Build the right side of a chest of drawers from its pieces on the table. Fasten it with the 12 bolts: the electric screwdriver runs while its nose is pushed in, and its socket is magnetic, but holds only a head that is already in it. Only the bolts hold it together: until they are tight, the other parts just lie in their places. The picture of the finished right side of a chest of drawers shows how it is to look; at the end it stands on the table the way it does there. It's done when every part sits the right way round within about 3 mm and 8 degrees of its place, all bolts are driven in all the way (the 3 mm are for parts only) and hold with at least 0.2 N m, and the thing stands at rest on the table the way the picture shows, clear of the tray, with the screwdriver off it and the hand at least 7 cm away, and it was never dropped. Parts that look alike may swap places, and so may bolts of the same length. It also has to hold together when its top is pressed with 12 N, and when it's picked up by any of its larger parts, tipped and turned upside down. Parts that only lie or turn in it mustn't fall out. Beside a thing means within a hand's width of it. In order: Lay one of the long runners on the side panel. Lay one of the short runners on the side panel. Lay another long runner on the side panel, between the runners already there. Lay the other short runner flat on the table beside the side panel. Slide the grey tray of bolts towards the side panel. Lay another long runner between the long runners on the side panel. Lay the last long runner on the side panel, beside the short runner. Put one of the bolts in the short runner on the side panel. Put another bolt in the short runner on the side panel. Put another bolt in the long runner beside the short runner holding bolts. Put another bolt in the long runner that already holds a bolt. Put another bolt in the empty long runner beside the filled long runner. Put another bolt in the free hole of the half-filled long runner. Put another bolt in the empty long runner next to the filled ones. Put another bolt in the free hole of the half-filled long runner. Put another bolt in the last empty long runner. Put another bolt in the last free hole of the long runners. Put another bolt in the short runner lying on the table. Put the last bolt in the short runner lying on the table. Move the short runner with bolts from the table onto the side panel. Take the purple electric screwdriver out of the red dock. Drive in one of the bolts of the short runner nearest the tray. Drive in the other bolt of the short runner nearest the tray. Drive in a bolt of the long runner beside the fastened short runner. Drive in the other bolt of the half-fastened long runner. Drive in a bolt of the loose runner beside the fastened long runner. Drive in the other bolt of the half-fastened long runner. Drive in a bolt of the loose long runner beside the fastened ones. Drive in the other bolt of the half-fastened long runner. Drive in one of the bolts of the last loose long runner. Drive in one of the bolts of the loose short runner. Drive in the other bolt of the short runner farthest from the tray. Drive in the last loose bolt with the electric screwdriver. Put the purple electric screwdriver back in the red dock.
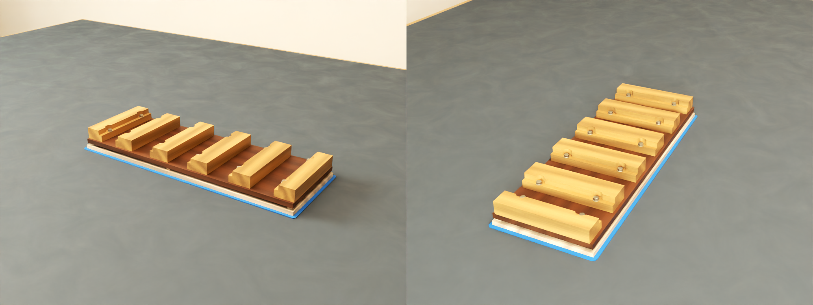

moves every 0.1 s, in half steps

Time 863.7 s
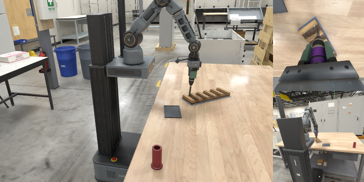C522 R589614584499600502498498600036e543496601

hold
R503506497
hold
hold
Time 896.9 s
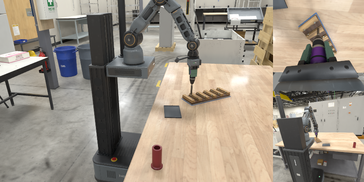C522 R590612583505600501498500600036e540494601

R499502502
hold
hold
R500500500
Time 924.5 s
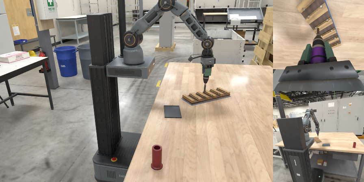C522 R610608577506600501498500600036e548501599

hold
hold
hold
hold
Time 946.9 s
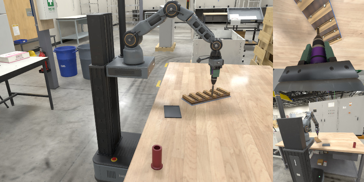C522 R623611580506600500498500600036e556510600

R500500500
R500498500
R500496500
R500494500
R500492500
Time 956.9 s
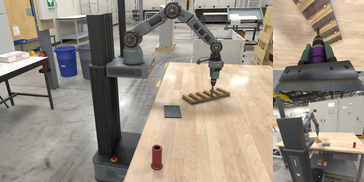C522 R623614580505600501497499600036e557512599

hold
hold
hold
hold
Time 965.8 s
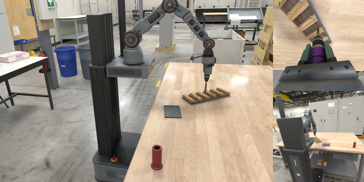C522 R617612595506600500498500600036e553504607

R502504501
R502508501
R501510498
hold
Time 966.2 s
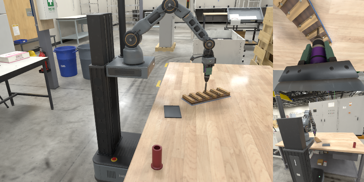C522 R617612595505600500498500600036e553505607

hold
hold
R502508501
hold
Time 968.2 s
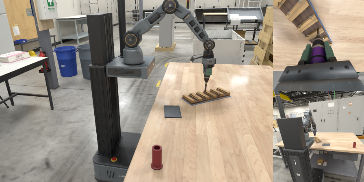C522 R617614595505600501498500600036e554506607

hold
hold
R502508499
hold
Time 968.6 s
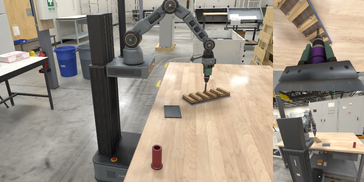C522 R617614595505600500498500600036e554506607

hold
hold
R502510501
hold
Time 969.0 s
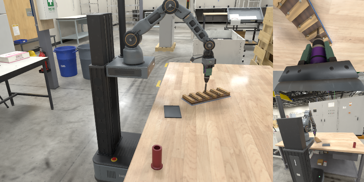C522 R617614595505600500498500600036e554506607

R502508499
hold
hold
hold
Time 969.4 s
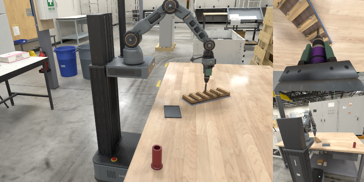C522 R617614595505600501498500600036e554506607

R502508501
hold
hold
R502508499
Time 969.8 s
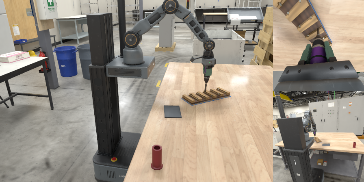C522 R617614595505600500498500600036e554506607

hold
hold
R502508499
hold
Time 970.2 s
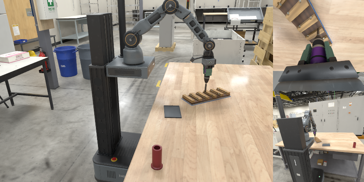C522 R617614595505600501498500600036e554506607

hold
R502508499
hold
hold
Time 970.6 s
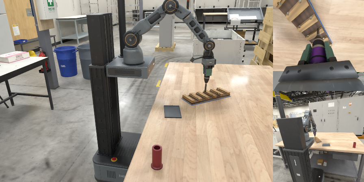C522 R617614595505600501498500600036e554506607

hold
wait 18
R502500501
R502476501
R502462501
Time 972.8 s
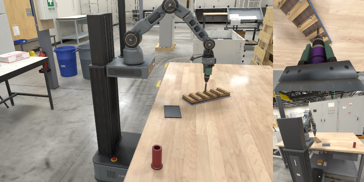C522 R617612595505600500498500600036e554505607

R502464499
R502480499
R508492500
R520496504
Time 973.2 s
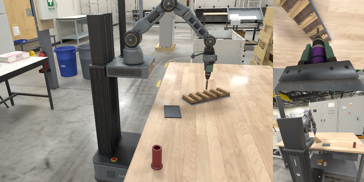C522 R618608595506600500498500600036e552503607

R533498508
R543500509
R547500510
R541500509
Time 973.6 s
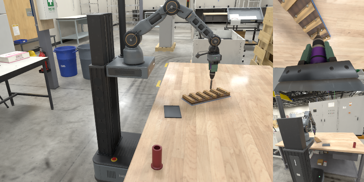C522 R627608597506600500498500600036e556508608

R531498507
R520498504
hold
hold
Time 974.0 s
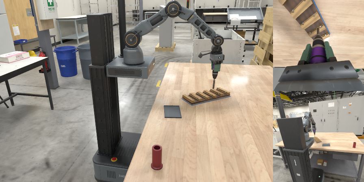C522 R631608597506600500498500600036e558511608

hold
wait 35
R499500502
R500502506
R500504508
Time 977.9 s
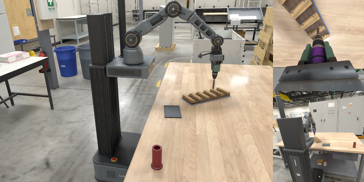C522 R631609598506600500498500600036e558511609

R499506510
R499508510
R499508510
R498508506
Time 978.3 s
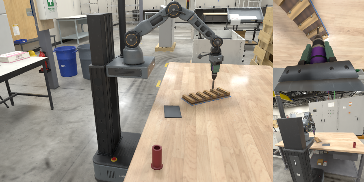C522 R631611600506600500498500600036e559511610

R499506502
R500502500
R500500500
hold
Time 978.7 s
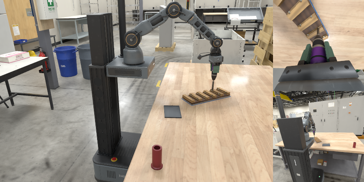C522 R631612600506600500498500600036e559512610

R500502500
hold
hold
hold
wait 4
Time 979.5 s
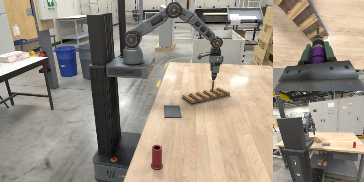C522 R631612600506600500498500600036e559512610

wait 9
R500500500
R500498500
R500496500
R500494500
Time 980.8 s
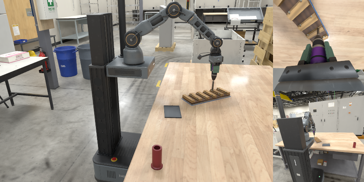C522 R630612600506600500498500600036e559512610

R500492500
R498494501
R498496501
R498496501
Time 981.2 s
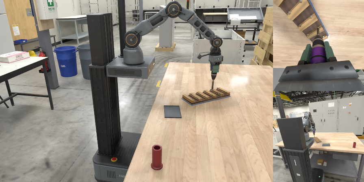C522 R630611601506600500498500600036e559511610

hold
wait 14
R501498498
R501500498
R499502498
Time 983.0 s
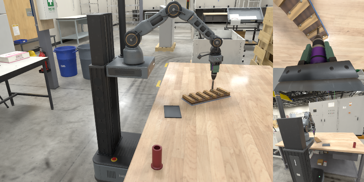C522 R630611600506600500498500600036e559511610

R498504499
hold
R500502500
R502502501
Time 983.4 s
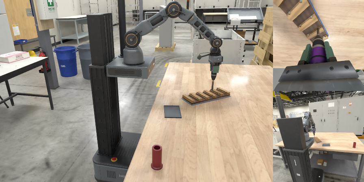C522 R630612600506600500498500600036e559512610

hold
hold
R500502500500500500500
hold
hold
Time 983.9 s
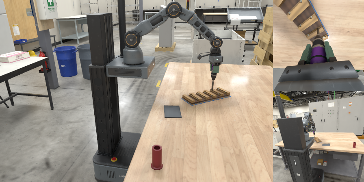C522 R630612600506600500498500600036e559512610

hold
hold
hold
hold
hold
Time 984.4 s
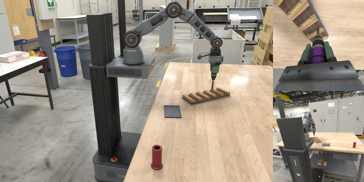C522 R630612600506600500498500600036e559512610

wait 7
R500504500
R500506500
R500508500
hold
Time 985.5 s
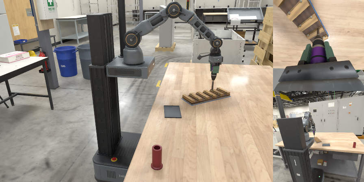C522 R630612600506600500498500600036e559512610

hold
R500506500
R502508501
hold
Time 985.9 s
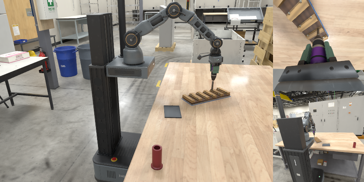C522 R630612601506600500498500600036e560512610

hold
R498508501
hold
hold
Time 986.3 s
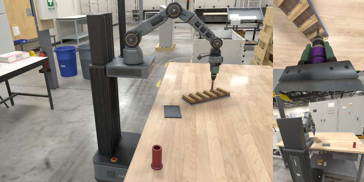C522 R630612601505600500498500600036e560513610

hold
R499508498500500500500
hold
hold
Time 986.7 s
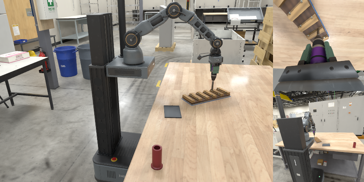C522 R630612600505600500498500600036e560513610

hold
R502508501
hold
R500508500
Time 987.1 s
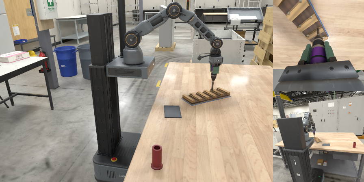C522 R630613600506600501498499600036e560513610

hold
R500508500
hold
R500508500
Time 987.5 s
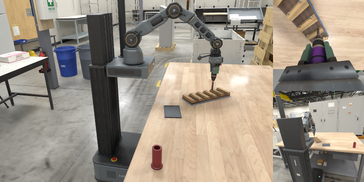C522 R630613600506600501498500600036e560513610

hold
R500508500
hold
R500510500
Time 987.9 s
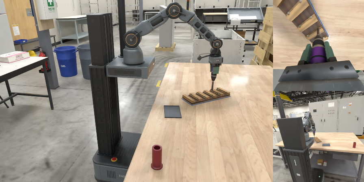C522 R630613600506600501498500600036e560513610

hold
hold
hold
hold
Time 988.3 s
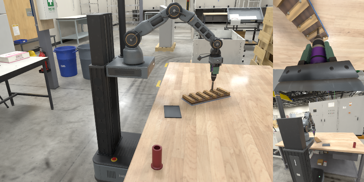C522 R630613600506600501498500600036e560513610

hold
R501508498
R501510498
hold
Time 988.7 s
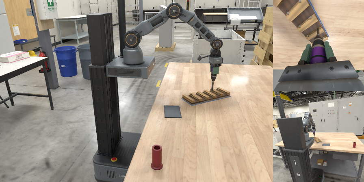C522 R630614600505600501498499600036e560513609

R500508500
hold
R500508500
hold
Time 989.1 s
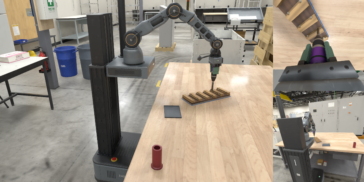C522 R630614600505600501498499600036e560513609

hold
R500510500
hold
hold
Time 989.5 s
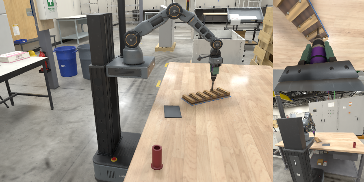C522 R630614600506600501498500600036e560513609

hold
hold
hold
hold
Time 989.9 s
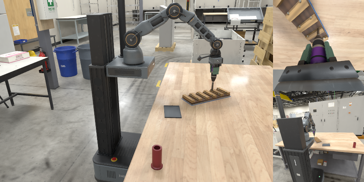C522 R630614600506600501498500600036e560514610

hold
R501510498
hold
hold
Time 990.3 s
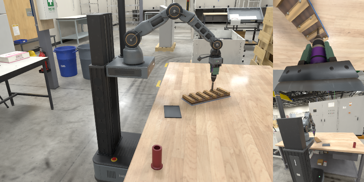C522 R630614600505600501498499600036e560514609

hold
hold
R500506500
hold
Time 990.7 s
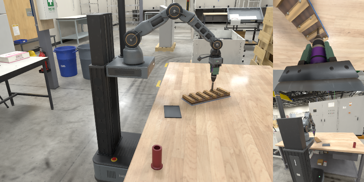C522 R630614600505600501497499600036e560514609

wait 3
R500508500
hold
R500510500
hold
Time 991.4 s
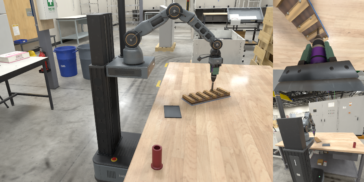C522 R630614600506600501498500600036e560514609

hold
hold
hold
hold
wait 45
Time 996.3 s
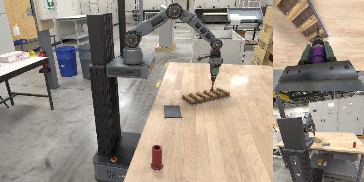C522 R630614600506600501498500600036e560514610

R501502498
R501480498
R500464500
R500464500
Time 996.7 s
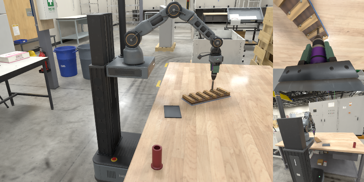C522 R630611600506600501498499600036e559512610

R504476501
R510490501
R520496504
R531500507
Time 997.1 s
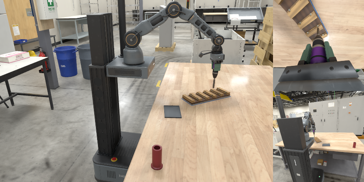C522 R632608601506600501498500600036e559512610

R543500509
R547500510
R545498510
R533500508
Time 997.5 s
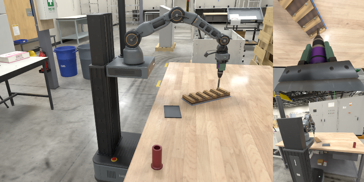C522 R642608603506600501498500600036e564520611

R522500505
hold
hold
hold
